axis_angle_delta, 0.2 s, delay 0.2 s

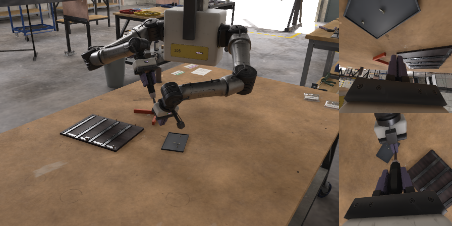R 484 -56 239, 39 45 -80, 76 -65 1, 27. L 558 30 105, -32 -37 -87, 77 -64 0, 2. Base. Camera 1660 472 705, -85 -31 -43, -35 94 2

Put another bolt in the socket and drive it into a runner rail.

right position: 0.0 0.0 0.0; rotation: -0.44 0.88 0.19 0.2; gripper: 0.0
left position: 0.0 0.0 0.1; rotation: 0.39 -0.85 -0.36 0.1; gripper: 1.0
base: 0.0 0.0 0.0
